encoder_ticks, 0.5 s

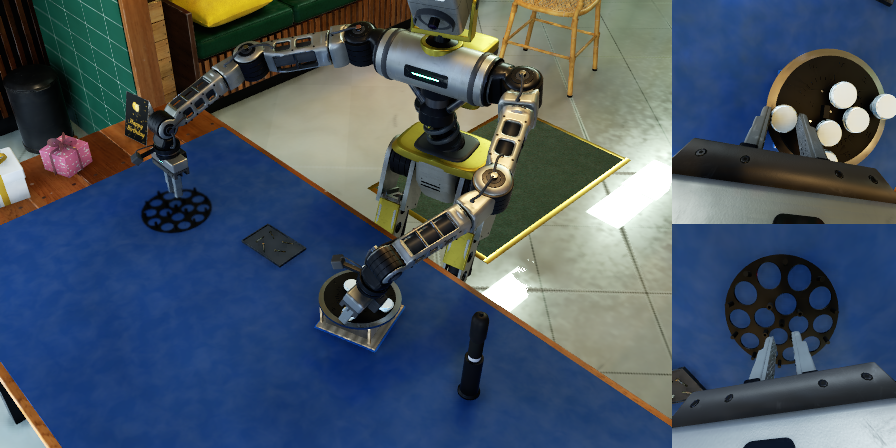R joints 70 61 -90 47 -85 71 -2, 458 -562 67, 0 0 -100, -23 -97 0, 23. L joints 72 16 -82 40 -79 71 -75, 589 103 88, -2 -41 -91, -100 4 0, 36. Torso joints 431. Base. Camera 1542 733 1280, -63 -44 -64, -57 82 -1
2846,2742,1024,2581,1085,2854,2027,23,2868,2232,1120,2503,1147,2858,1196,36,431,0,0,2048

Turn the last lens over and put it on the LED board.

2846,2742,1024,2581,1085,2854,2027,23,2867,2231,1120,2501,1147,2857,1194,51,431,0,0,2048
